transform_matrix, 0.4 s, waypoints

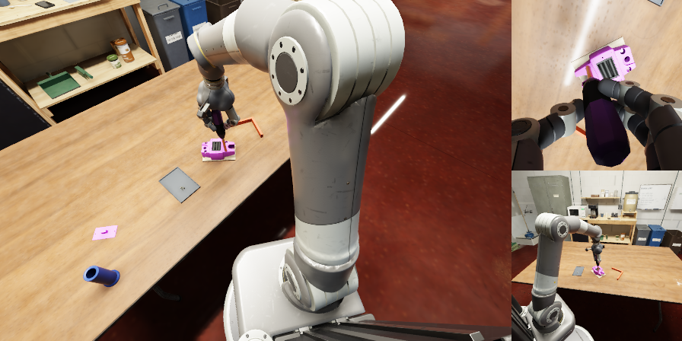R 596 158 200, 16 3 -99, 58 81 11, 22, tips 0 -23 173, 30 10 175, 0 22 179, -30 99 175. Base. Camera 10 143 723, 56 -11 -82, -19 -98 0
matrix: -0.801 0.578 0.158 0.596 0.589 0.808 0.026 0.158 -0.112 0.114 -0.987 0.200; gripper: 0.022; thumb: 0.000 -0.023 0.173; index: 0.030 0.010 0.175; middle: 0.000 0.022 0.179; ring: -0.030 0.099 0.175
base: 0.000 0.000 0.000

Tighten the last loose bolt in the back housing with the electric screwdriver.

matrix: -0.800 0.577 0.165 0.595 0.593 0.802 0.070 0.149 -0.092 0.154 -0.984 0.201; gripper: 0.007; thumb: 0.000 -0.001 0.163; index: 0.030 -0.001 0.170; middle: 0.000 -0.001 0.170
